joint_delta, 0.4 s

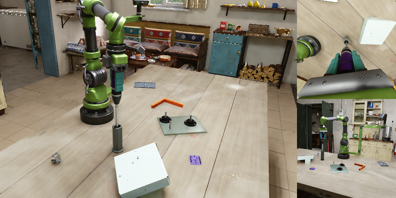R joints 12 -7 -25 106 -32 96 65, 238 -193 1042, 0 -1 -100, 78 -63 0, 37. Camera 668 -895 1361, -36 84 -41, 91 41 4

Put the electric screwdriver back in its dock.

R506529495602574336555491
